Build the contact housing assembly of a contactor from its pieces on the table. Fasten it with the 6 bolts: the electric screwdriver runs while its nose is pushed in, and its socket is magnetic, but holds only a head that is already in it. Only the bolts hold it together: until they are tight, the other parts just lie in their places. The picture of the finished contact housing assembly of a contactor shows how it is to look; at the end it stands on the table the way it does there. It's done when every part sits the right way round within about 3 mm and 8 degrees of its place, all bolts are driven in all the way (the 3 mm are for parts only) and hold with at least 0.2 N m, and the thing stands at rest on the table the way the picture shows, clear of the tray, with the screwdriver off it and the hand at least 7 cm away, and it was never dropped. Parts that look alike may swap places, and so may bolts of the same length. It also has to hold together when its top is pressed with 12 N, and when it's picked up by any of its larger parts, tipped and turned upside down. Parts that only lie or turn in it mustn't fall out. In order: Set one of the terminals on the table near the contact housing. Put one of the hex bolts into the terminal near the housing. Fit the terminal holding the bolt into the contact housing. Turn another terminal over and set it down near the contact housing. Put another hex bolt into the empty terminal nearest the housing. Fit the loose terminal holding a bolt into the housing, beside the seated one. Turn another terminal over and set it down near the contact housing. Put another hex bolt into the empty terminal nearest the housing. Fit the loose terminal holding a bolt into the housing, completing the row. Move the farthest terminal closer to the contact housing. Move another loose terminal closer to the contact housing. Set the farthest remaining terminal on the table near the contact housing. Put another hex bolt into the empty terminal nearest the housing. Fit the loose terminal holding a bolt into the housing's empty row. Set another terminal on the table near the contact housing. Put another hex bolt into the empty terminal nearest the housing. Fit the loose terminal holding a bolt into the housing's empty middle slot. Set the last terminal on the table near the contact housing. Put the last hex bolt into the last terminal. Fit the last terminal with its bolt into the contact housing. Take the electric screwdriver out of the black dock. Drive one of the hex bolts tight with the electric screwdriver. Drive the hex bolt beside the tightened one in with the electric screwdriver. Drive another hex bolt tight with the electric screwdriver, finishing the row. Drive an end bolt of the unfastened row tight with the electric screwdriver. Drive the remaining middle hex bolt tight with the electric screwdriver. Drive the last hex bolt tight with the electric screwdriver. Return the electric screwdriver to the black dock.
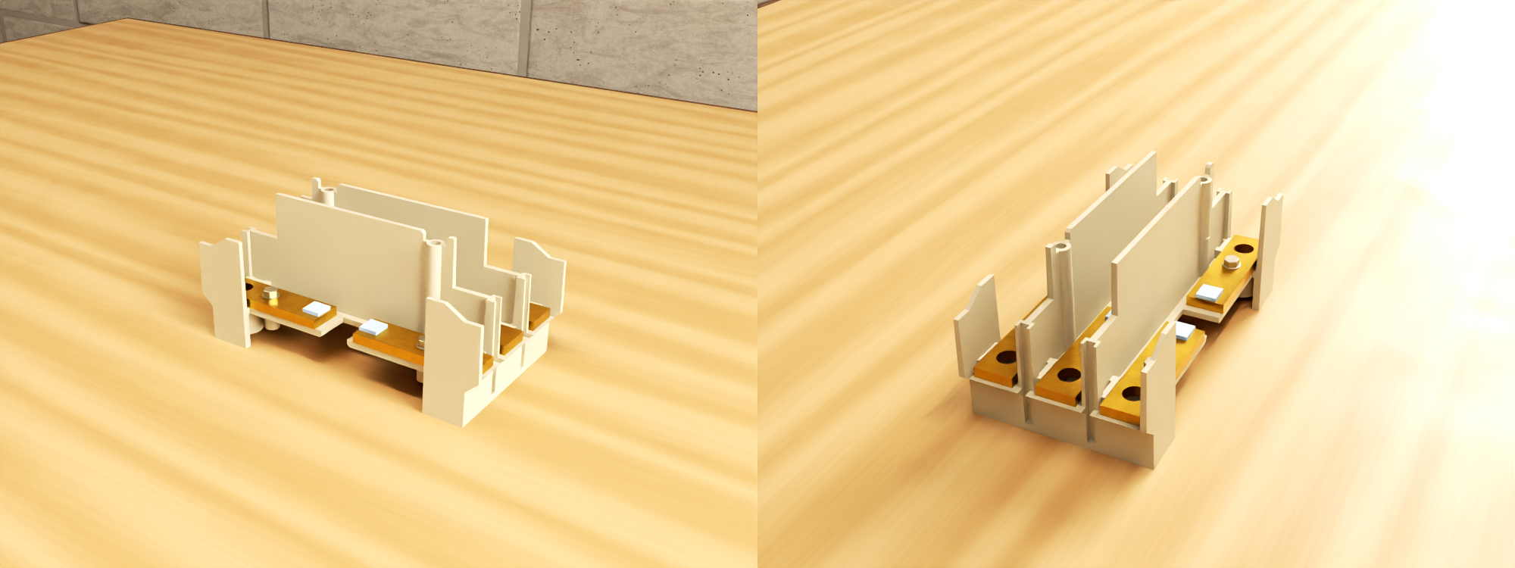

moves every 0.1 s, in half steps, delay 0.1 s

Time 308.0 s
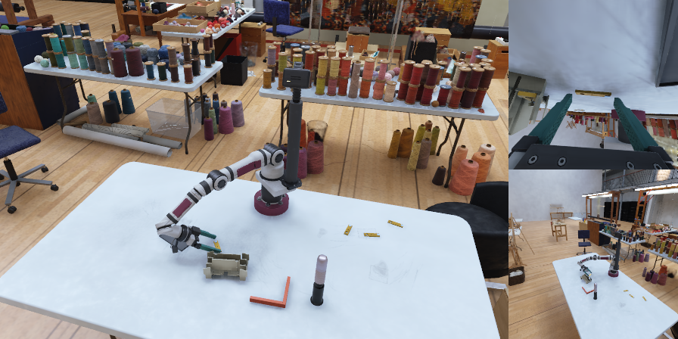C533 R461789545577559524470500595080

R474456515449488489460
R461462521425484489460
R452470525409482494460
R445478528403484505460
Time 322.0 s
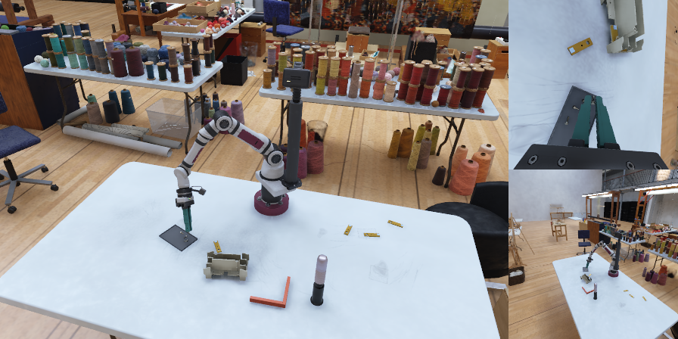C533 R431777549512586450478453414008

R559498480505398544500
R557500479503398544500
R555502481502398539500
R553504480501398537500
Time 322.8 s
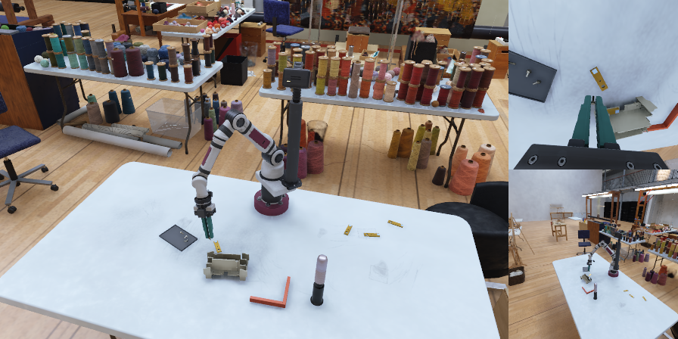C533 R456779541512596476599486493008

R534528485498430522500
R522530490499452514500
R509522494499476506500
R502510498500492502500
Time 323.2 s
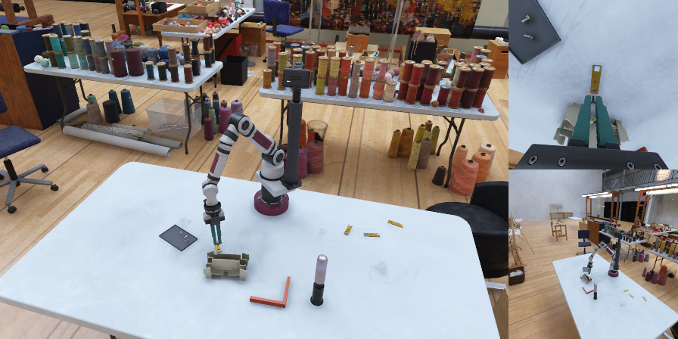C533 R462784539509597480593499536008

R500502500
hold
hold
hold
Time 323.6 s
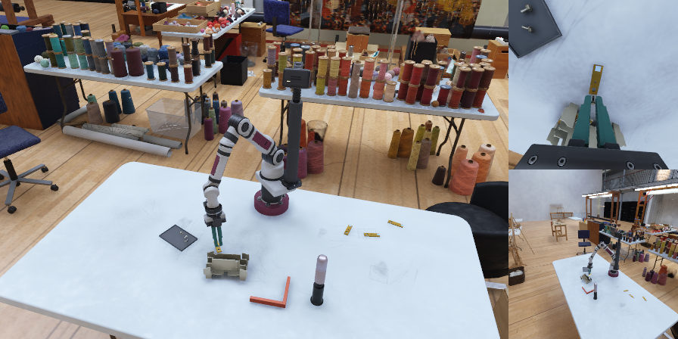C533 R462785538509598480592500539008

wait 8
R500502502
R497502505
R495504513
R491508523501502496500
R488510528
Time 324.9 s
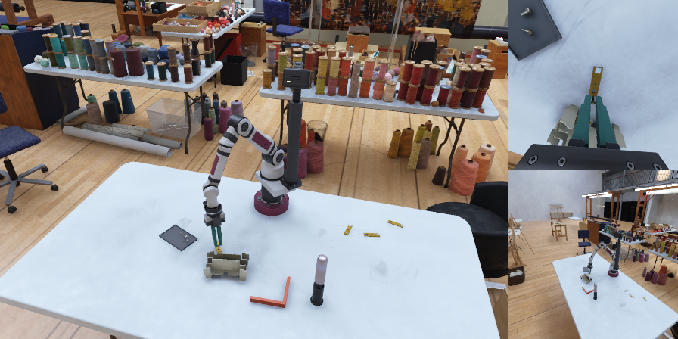C533 R461786539509598480592500539008

R489512524503502496500
R494512517
R498512508
R502510500498500500500
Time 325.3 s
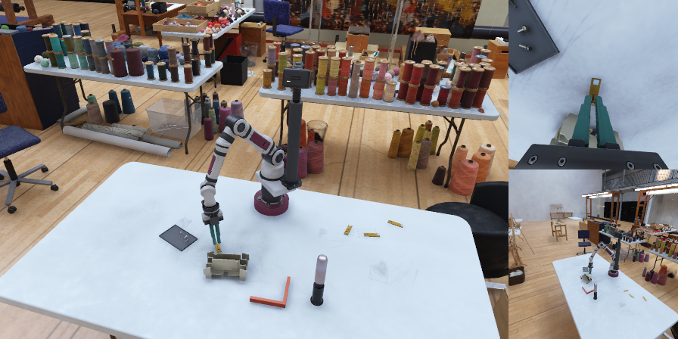C533 R460788544511597481593497538008

R503508496495500497500
R503504495489500494500
R503502496487500493500
R500504498485500493500
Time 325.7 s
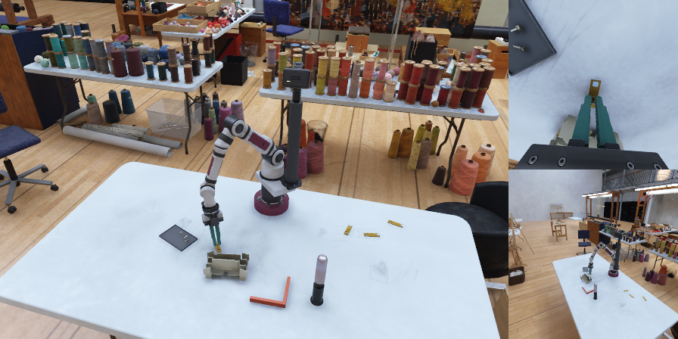C533 R460790544514596476592496538008

R500504500485500493500
R502504502485500493500
R502502502485500493500
R500500502487500495500
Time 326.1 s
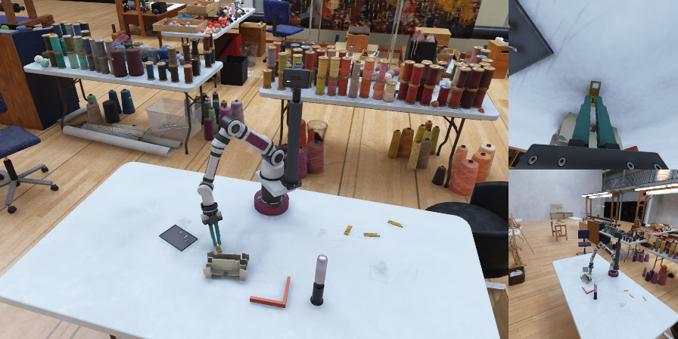C533 R460790544518592466592496538008

R498500500491500496500
R498500498494500499500
hold
hold
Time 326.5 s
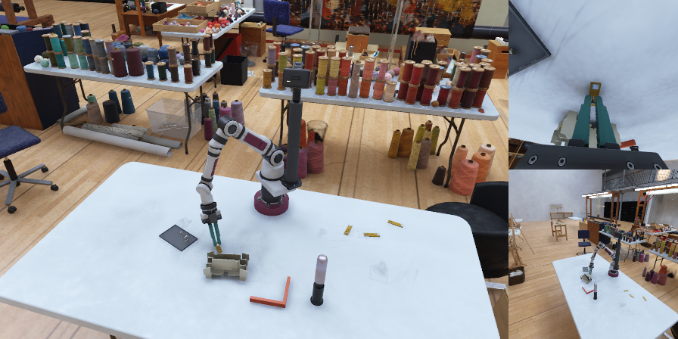C533 R460790543521589460592496539008

hold
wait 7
R500500500498500500515
R500500500498500500507
hold
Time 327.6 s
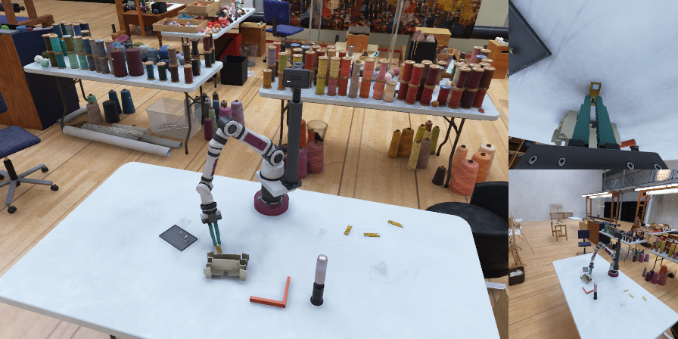C533 R460790543520589460592496539008

hold
hold
R500498500
R500492500
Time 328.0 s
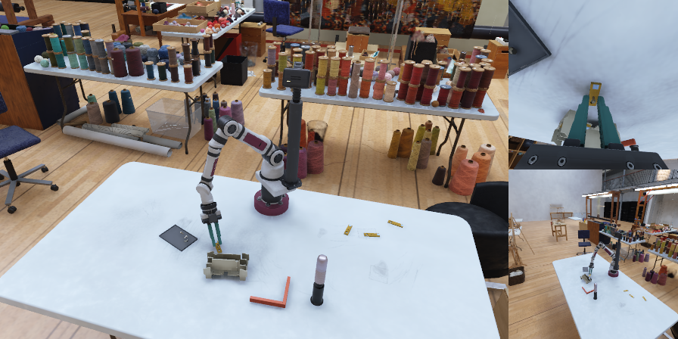C533 R460790543521589459592496539015

R502482500502496502500
R502472498503488505540
R504474499504466509540
R504482499507442518540
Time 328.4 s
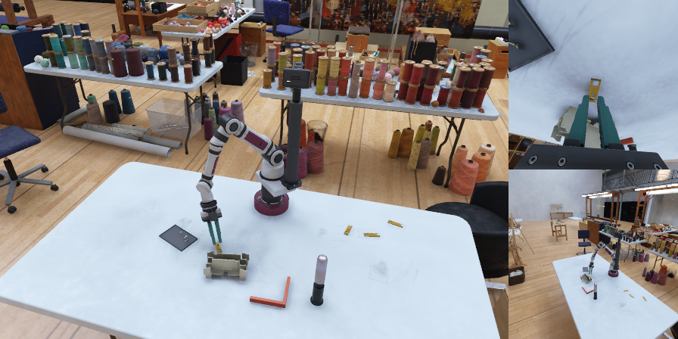C533 R460787543520590461591498542015

R504490501509422524540
R502496502510412529540
R500498502510406531535
R498500502512404533500
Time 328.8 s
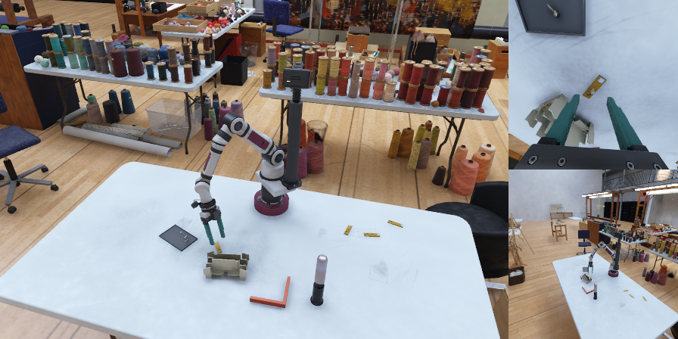C533 R461784544521596480552507585067

R498500502512406531500
R496502501512410531500
R496508499509426524500
R497514495507448518500
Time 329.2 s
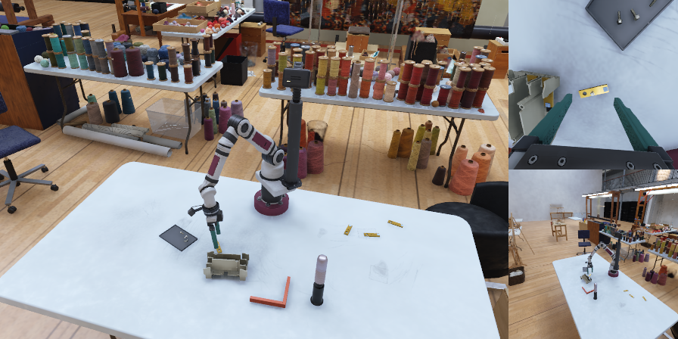C533 R460784544508600496494504600080

R499516496504472511500
R500510498501488504500
R500506500
hold
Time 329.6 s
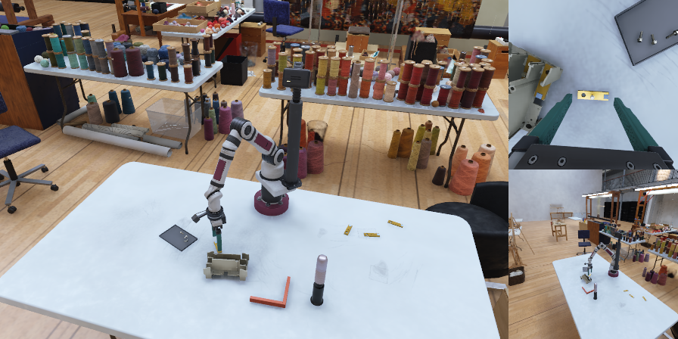C533 R459787544500600501468499595080

hold
hold
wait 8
R500502500
R502508500500498500500
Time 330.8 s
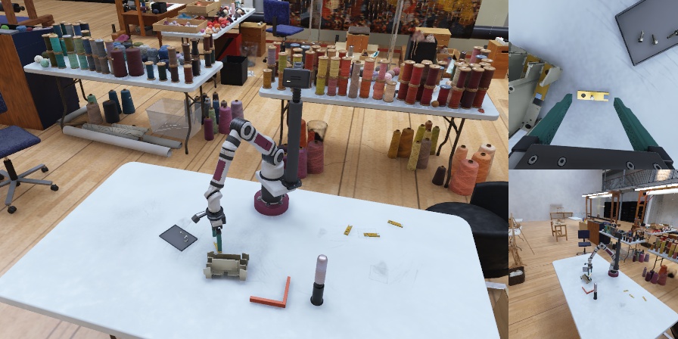C533 R459787544500600500468500595080

R502518500
R502526500500496502500
R502524500
R502518500
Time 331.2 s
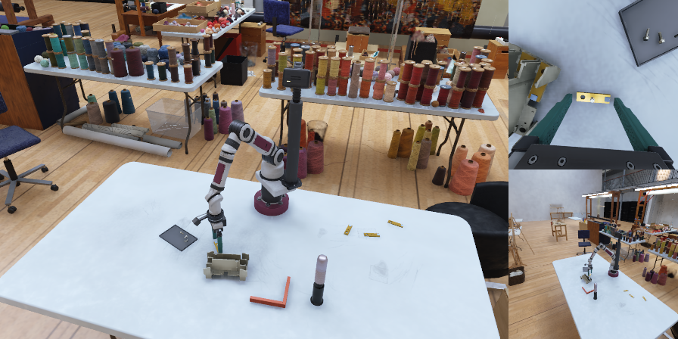C533 R459791544499600500466500594080

R500512500
hold
hold
R500500500500500500480
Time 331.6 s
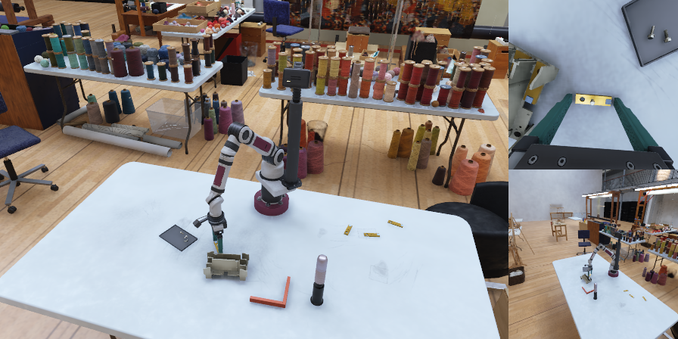C533 R459793544499600500466500594080

hold
hold
hold
hold
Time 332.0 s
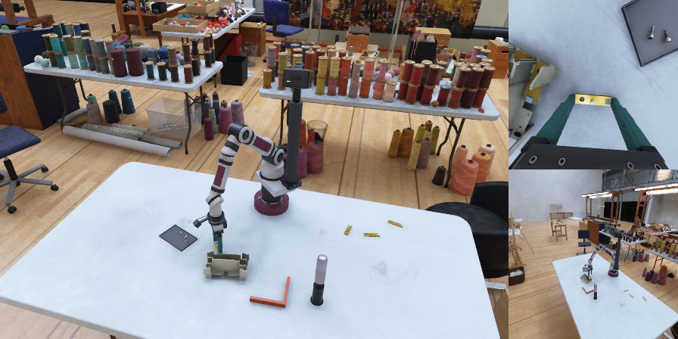C533 R459793544499600500466500594068

hold
hold
R500500500500500500490
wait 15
R500498500
R500494500
R498480498500502500500
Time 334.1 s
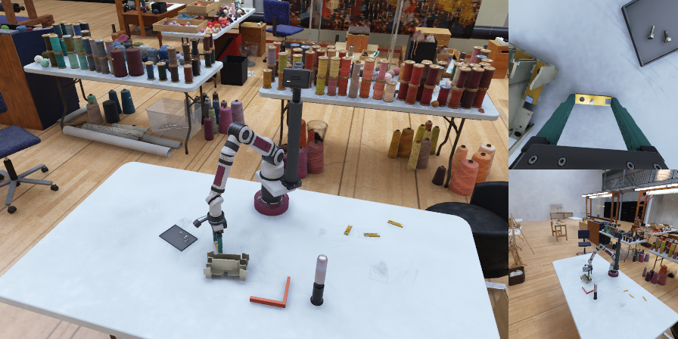C533 R459793544499600500466500594067

R497464495500504500500
R495442487500516500500
R493426476500530500500
R492414462502548498500
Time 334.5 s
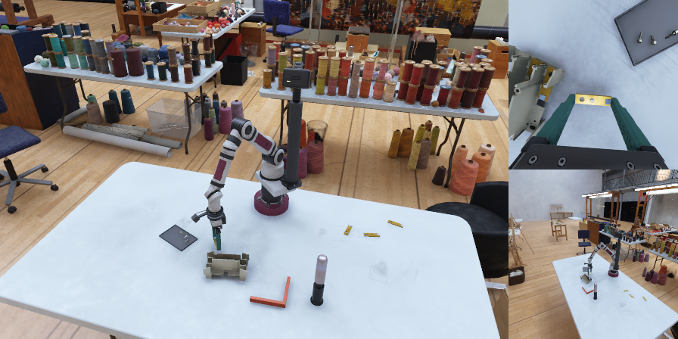C533 R458782541499600500477500597067

R490410451502564498500
R492414441500580500500
R495420434500592500500
R498434428500600500500
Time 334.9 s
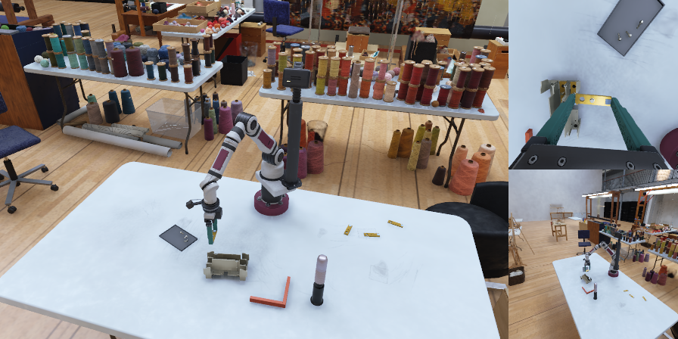C533 R457764530499600501530499595067

R499450426500604500500
R501472427500604502500
R506490432498604502500
R511514435498600502500
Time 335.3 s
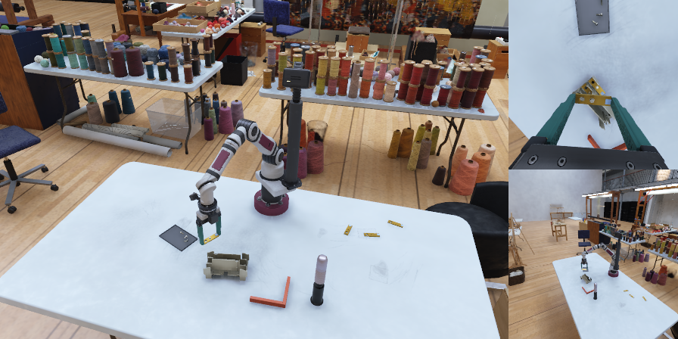C533 R457757517499600502581499558067

R514536442498594502500
R512550453498576502500
R509554467498554500500
R504544480498530500500
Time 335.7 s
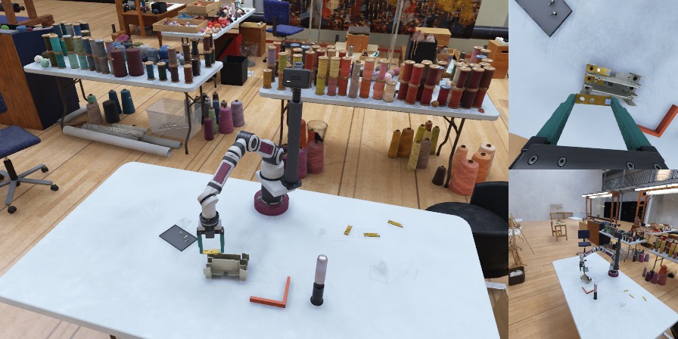C533 R460766506500600502600500498067

R504528493498514500500
R502514498
hold
hold
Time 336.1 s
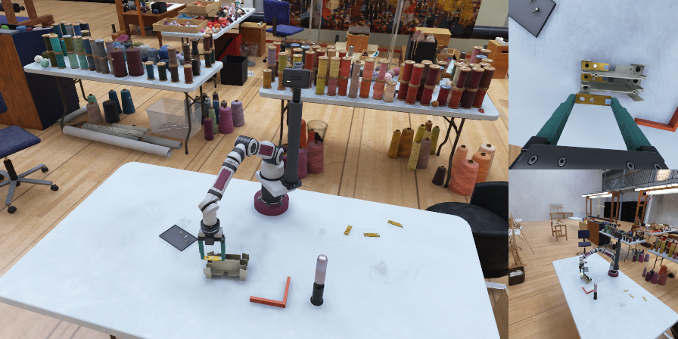C533 R461770505500600501600500492067

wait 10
R498502500
R498504500
R500510500
R500516500500500498500
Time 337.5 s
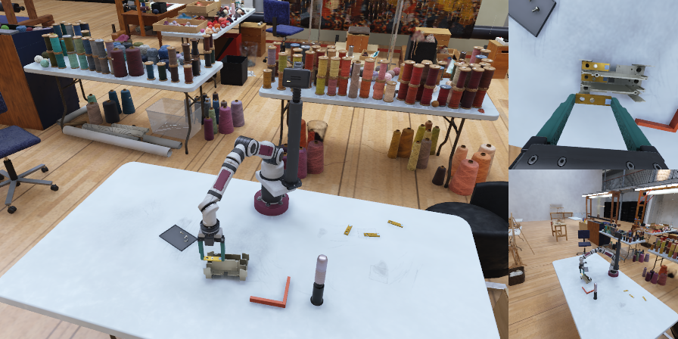C533 R461770505500600501600500492067

R500524498
R500530498
R502530500
R500522500
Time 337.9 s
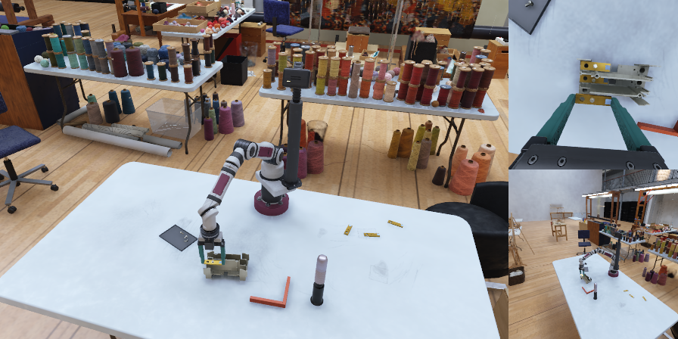C533 R461776505501600502600499492067

R500518500
R500514500
R500514500
R500516498
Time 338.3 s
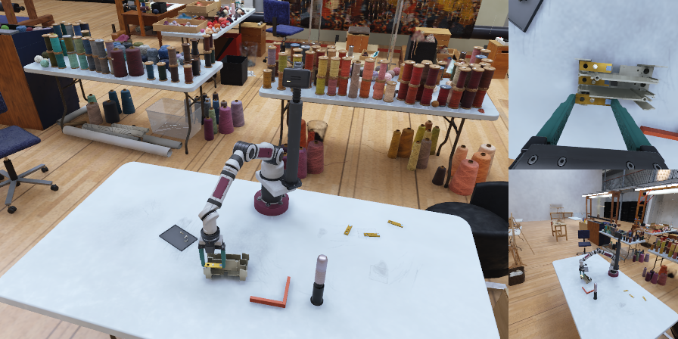C533 R461779505501600502600499492067

R500522498
R500528498
R500526498
R500520498
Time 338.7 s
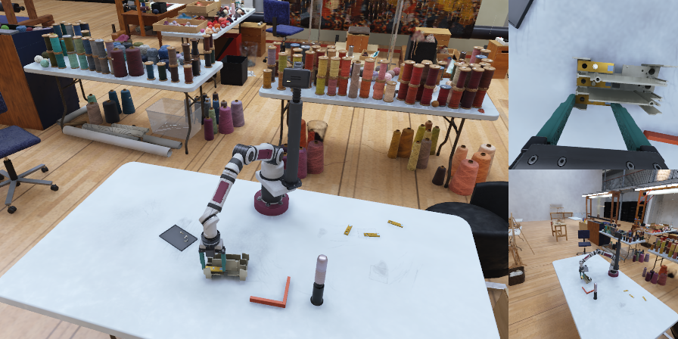C533 R461784504501600502600499492067

R500512500
R500508500
R498504502
R500506502
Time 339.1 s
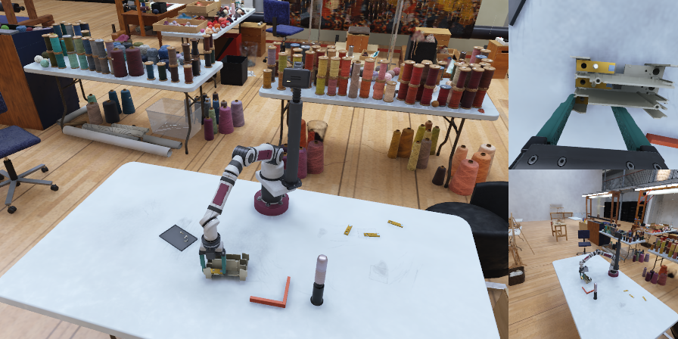C533 R461786504501600501600500492067

R499506504
hold
hold
hold
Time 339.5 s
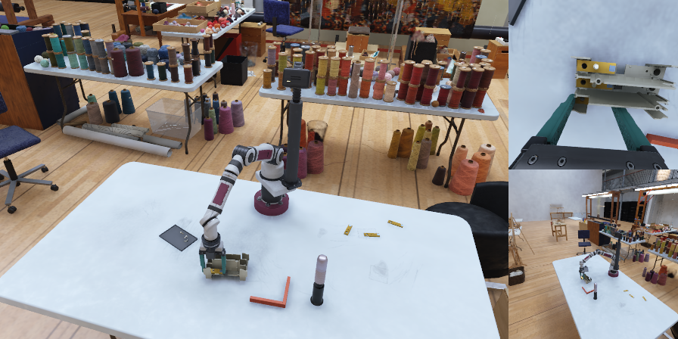C533 R461786504500600501600500492067

hold
hold
hold
hold
hold
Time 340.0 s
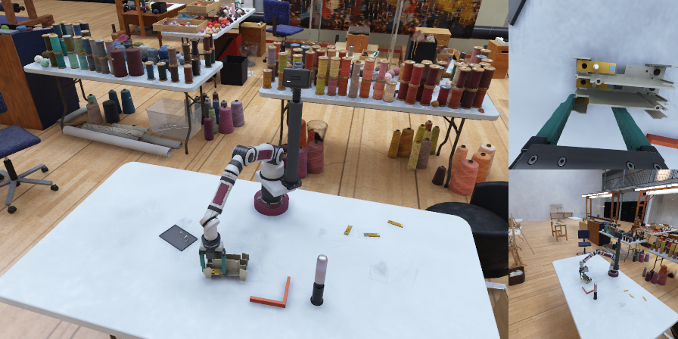C533 R461786504500600501600500492067

hold
hold
hold
hold
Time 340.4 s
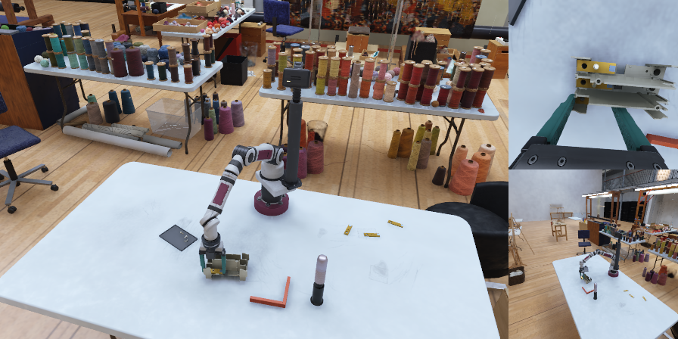C533 R461786504500600501600500492067

hold
hold
hold
hold
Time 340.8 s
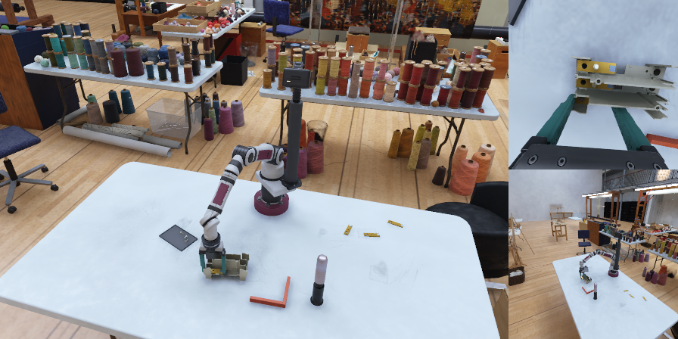C533 R461786504500600501600500492067

R500504502
hold
hold
R502504502
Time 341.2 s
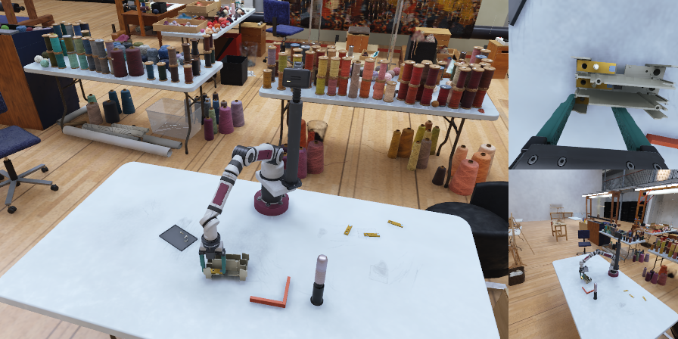C533 R461786504500600501600500492067

hold
R501504504
R501506504
hold
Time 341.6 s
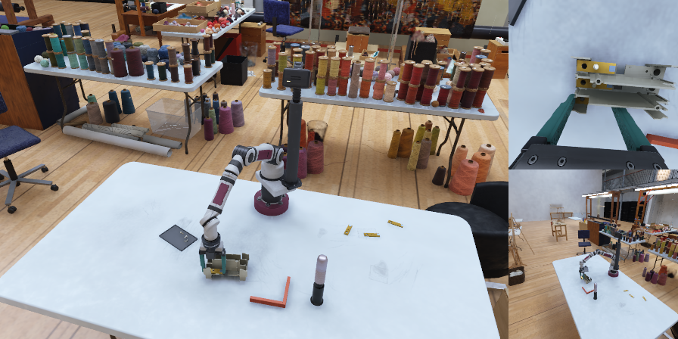C533 R461786504500600501600500492067

R500502500500500500500
hold
hold
hold
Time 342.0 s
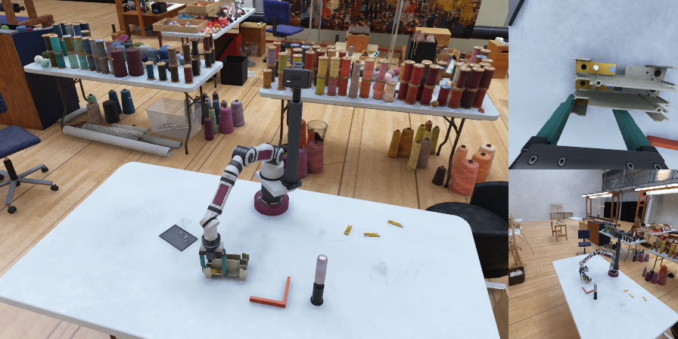C533 R461787505501600501600499492067

hold
hold
hold
hold
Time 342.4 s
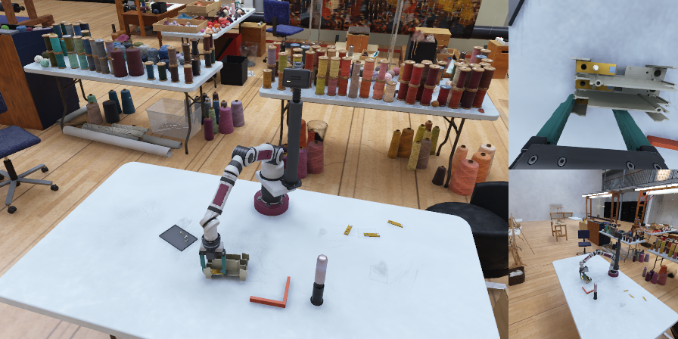C533 R461787505501600501600499492067

hold
hold
hold
hold
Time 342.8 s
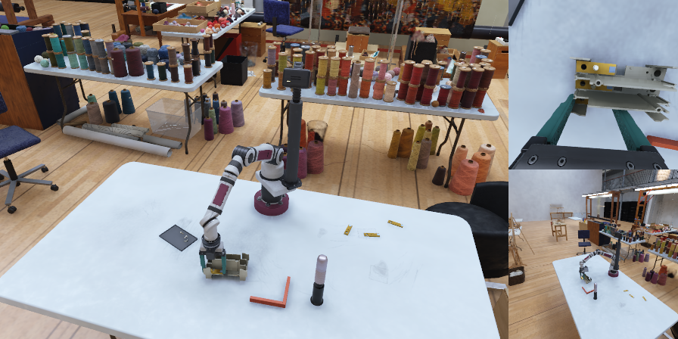C533 R461787505501600501600499492067

hold
R498500500
R498502498
hold
